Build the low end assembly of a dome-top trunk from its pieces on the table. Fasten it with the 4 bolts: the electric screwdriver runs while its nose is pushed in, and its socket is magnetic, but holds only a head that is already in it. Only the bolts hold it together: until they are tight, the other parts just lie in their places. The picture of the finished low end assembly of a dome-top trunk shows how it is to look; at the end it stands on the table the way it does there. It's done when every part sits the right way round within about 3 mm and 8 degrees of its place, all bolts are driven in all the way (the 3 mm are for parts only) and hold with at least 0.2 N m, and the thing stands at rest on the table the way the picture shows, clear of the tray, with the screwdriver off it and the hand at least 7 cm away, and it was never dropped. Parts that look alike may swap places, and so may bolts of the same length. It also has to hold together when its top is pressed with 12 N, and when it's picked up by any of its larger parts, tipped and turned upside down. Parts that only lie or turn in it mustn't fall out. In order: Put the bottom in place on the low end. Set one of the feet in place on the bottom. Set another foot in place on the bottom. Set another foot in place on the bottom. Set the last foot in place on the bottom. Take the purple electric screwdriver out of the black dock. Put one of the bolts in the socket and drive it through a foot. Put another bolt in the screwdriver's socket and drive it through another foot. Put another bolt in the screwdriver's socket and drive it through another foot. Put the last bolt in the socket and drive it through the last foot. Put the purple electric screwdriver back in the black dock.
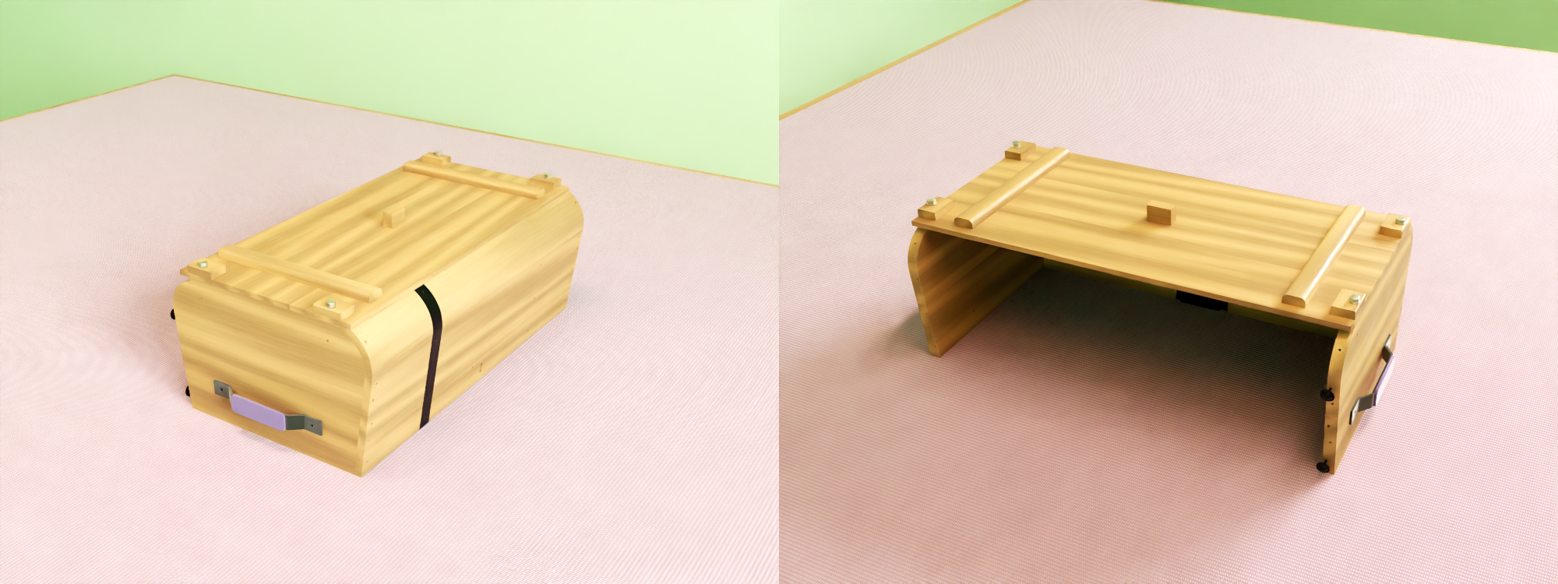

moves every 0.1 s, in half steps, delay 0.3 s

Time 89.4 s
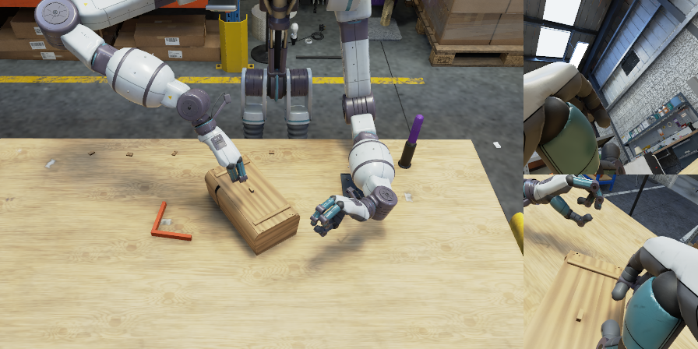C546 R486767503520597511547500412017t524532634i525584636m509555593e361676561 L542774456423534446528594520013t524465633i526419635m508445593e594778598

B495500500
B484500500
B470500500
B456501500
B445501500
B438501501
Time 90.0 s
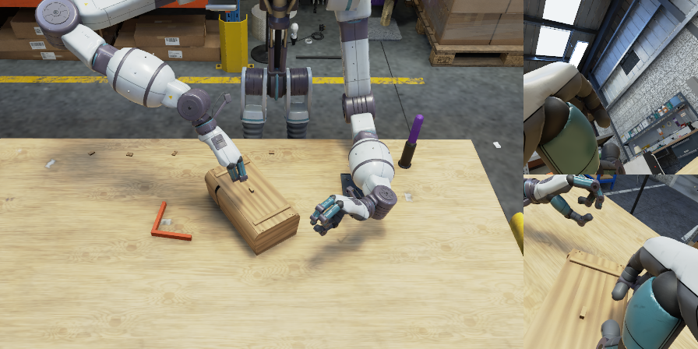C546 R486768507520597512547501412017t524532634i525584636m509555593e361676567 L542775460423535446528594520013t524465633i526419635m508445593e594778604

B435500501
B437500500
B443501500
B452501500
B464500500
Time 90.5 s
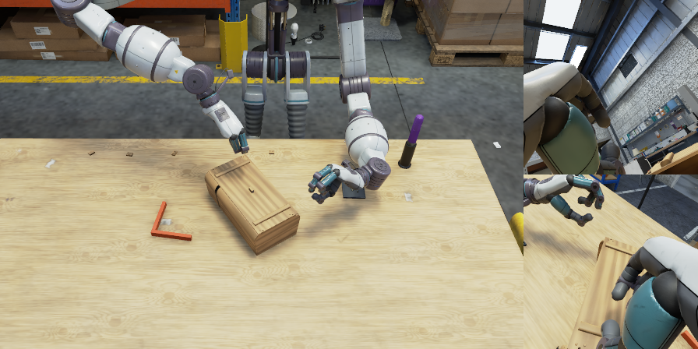C546 R486767543520597511547500412017t524532634i525584636m509555593e361676598 L542773496423534446528594519013t524465633i526419635m508445593e593778635

B478500500
hold
hold
hold
hold
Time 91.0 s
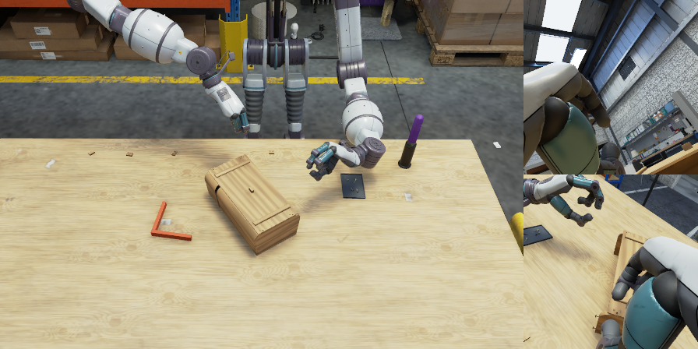C546 R486767557520597510547500412017t524532634i525584636m509555593e361676615 L542773510423534446528594519013t524465633i526419635m508445593e593778652

hold
hold
hold
hold
hold
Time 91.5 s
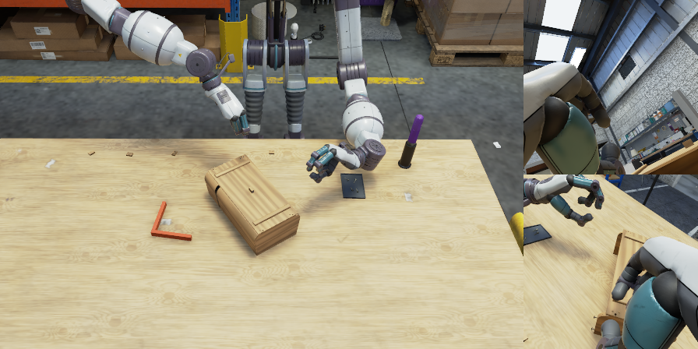C546 R486767556520597511547500412017t524532634i525584636m509555593e361676614 L542773509423534446528594519013t524465633i526419635m508445593e594778651

hold
hold
hold
hold
hold
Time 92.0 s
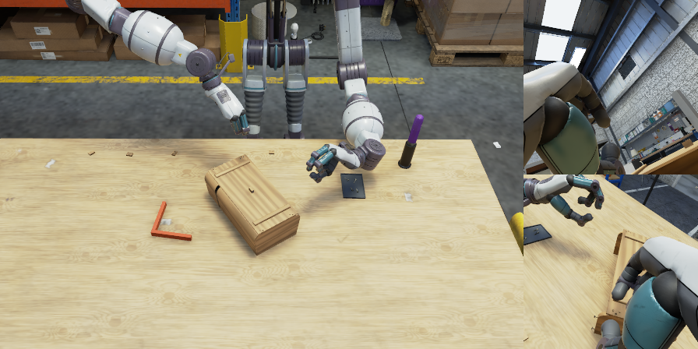C546 R486767556520597511547500412017t524532634i525584636m509555593e361676614 L542774509423534446528594520013t524465633i526419635m508445593e594778651

hold
hold
hold
hold
hold
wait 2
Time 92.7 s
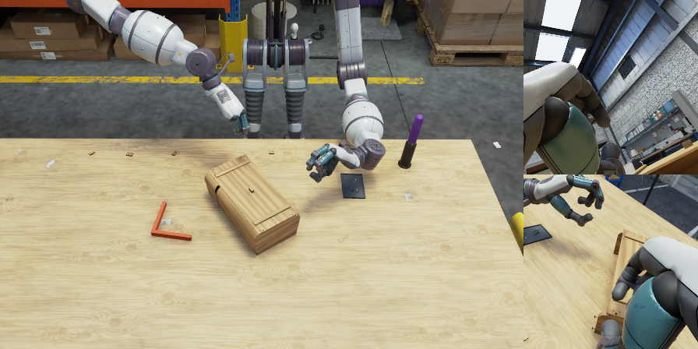C546 R486767556520597511547500412017t524532634i525584636m509555593e361676614 L542774509423534446528594520013t524465633i526419635m508445593e593778651

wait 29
R496502500500502500500
R482506502500504500500
R462510505500510500500
R438514509500516500500
R420520514500522500500
R406524516500526500500
R400526516500526500500
R400528516500528502500
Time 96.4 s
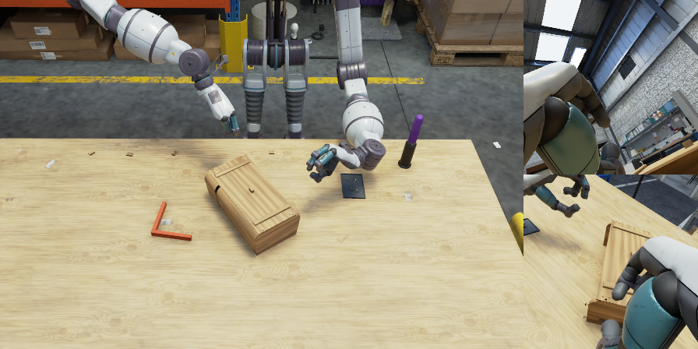C546 R472771558522597508535500406017t524532634i525584636m509555593e355676625 L542774509423534446528594520013t524465633i526419635m508445593e594778651

R400530514502528502500
R400530514502528502500
R396530514500528500500
R398528514500528500500
R398528514500528502500
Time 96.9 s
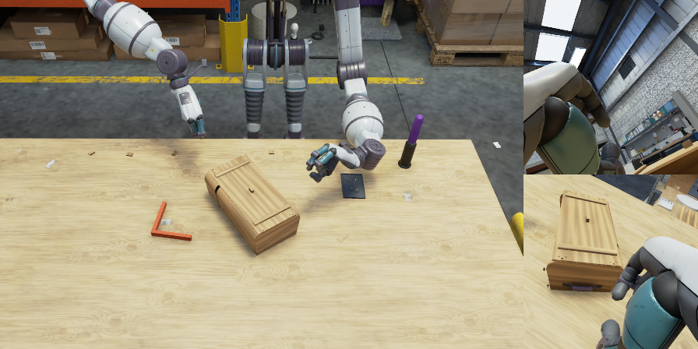C546 R448777561523597504513501401017t524532634i525584636m509555593e348674647 L542774509423534446528594520013t524465633i526419635m508445593e594778651

R398526514500528502500
R398526514502528502500
R398526514502528502500
R400528516500528502500
R400530514500528500500
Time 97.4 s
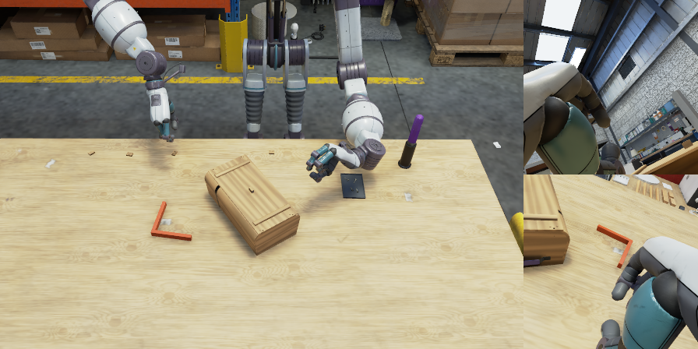C546 R421784565523597499488502401017t524532634i525584636m509555593e346668662 L542774509423534446528594520013t524465633i526419635m508445593e593778651

R400530514500528500500e499492532
R400528514500530502500 Le500500500
R400528516502530502500
R398510508498528502500e501490528
R396538524504528502500 Le500500506
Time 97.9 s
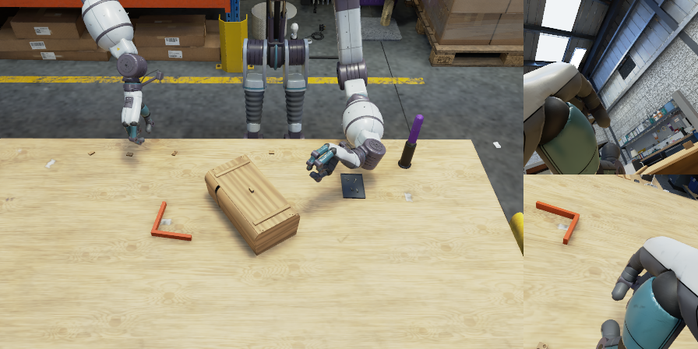C546 R393793569522597493460502408017t524532634i525584636m509555593e345665670 L543775510423535446528594520013t524465633i526419635m508445593e594780652

R402532518500528502500
R400514508498528502500
R400538522504528502500
R402532518502528502500
R404522514500528502500
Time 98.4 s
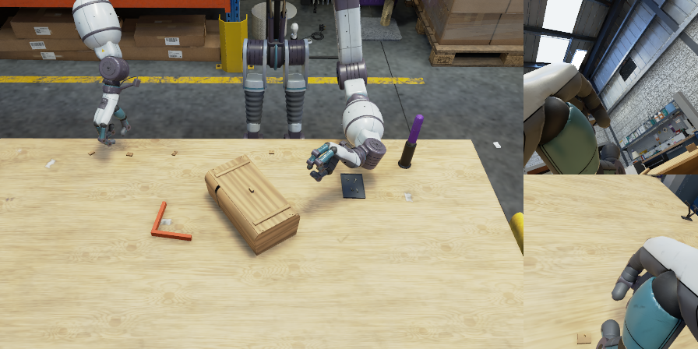C546 R366799573519598489439503421017t524532634i525584636m509555593e345663675 L542774509423534446528594520013t524465633i526419635m508445593e594777651

R414526516500524502500
R436530511500518502500
R460534505500512502500
R482536500
R494532500
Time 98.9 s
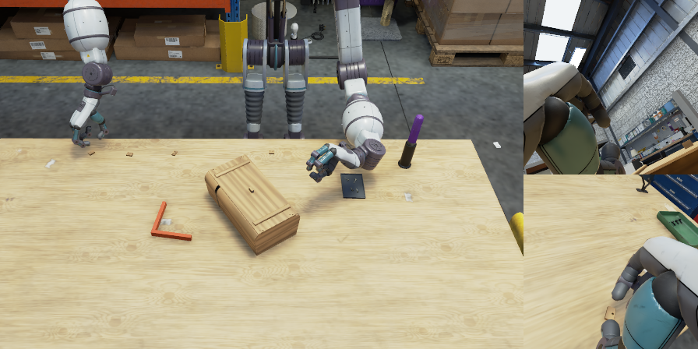C546 R345806576516598486424503435017t524532634i525584636m509555593e345664674 L542774509423534446528594520013t524465633i526419635m508445593e593778651

hold
R502504500
hold
hold
hold
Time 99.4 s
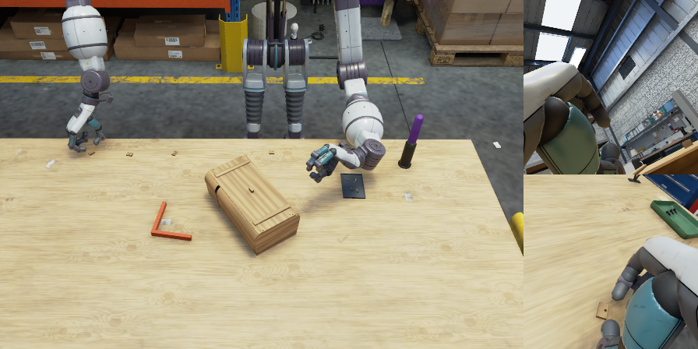C546 R343812576515598485423502436017t524532634i525584636m509555593e346667669 L542774509423534446528594520013t524465633i526419635m508445593e594778651

hold
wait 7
R500502500
R500508490500502500500
R502514480
R502518480
